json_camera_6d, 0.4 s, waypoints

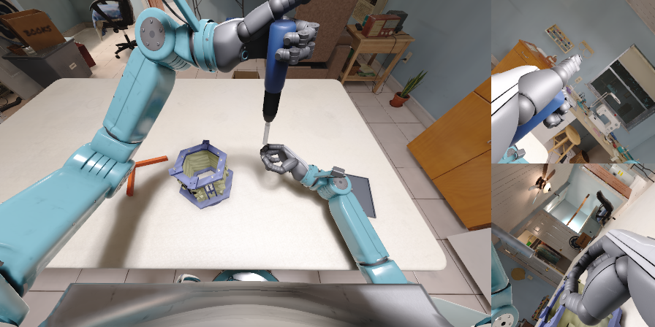R 39 -12 449, -95 8 -30, -24 -81 54, 0, tips 18 40 106, 19 53 107, 7 45 63. L 78 -130 195, 61 63 -48, -79 50 -35, 0, tips 67 -94 80, 22 -47 82, 5 -41 77. Base. Head 0 55. Camera 524, 0 -57 -82
{"right": {"position": [0.039, -0.012, 0.449], "rotation": [0.193, -0.586, -0.787, -0.239, -0.806, 0.541], "gripper": 0.000, "thumb": [0.018, 0.040, 0.106], "index": [0.019, 0.053, 0.107], "middle": [0.007, 0.045, 0.063]}, "left": {"position": [0.078, -0.130, 0.195], "rotation": [-0.013, -0.592, -0.806, -0.791, 0.499, -0.353], "gripper": 0.000, "thumb": [0.067, -0.094, 0.080], "index": [0.022, -0.047, 0.082], "middle": [0.005, -0.041, 0.077]}, "base": [0.000, 0.000, 0.000], "head": [0.002, 0.961]}

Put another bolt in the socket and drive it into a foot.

{"right": {"position": [0.039, -0.012, 0.449], "rotation": [0.193, -0.586, -0.787, -0.239, -0.806, 0.541], "gripper": 0.000, "thumb": [0.018, 0.043, 0.104], "index": [0.020, 0.049, 0.105], "middle": [0.007, 0.045, 0.063]}, "left": {"position": [0.076, -0.109, 0.221], "rotation": [-0.005, -0.587, -0.810, -0.812, 0.475, -0.339], "gripper": 0.000, "thumb": [0.064, -0.096, 0.080], "index": [0.022, -0.047, 0.077], "middle": [0.005, -0.042, 0.072]}, "base": [0.000, 0.000, 0.000], "head": [0.002, 0.961]}
